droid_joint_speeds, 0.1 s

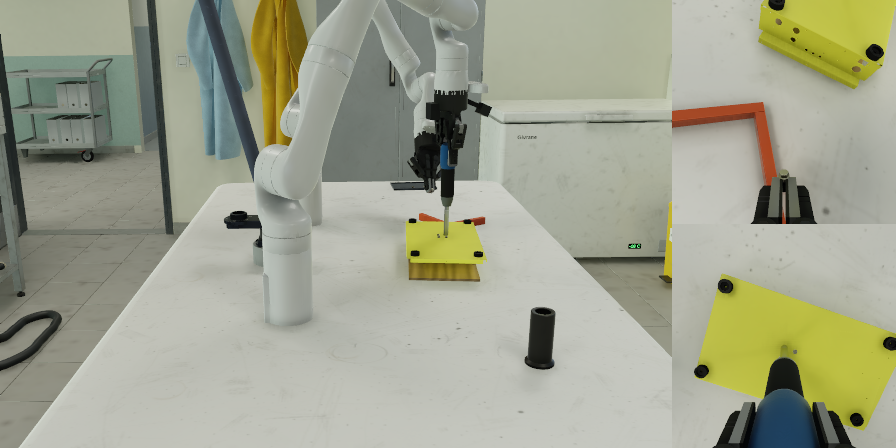R joints 40 27 -6 82 3 71 -32, 410 12 1012, 0 1 -100, 24 -97 -1, 37. L joints -51 40 -33 115 -18 46 105, 409 335 868, 0 -59 -81, -93 -30 22, 2. Camera 166 -1569 1303, -1 96 -28, 100 1 -1

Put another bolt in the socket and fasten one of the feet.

[0.00, 0.00, 0.00, 0.00, 0.00, 0.00, 0.00, 1.00, -0.09, 0.28, -0.53, 0.13, -0.09, -0.27, 0.64, 1.00]
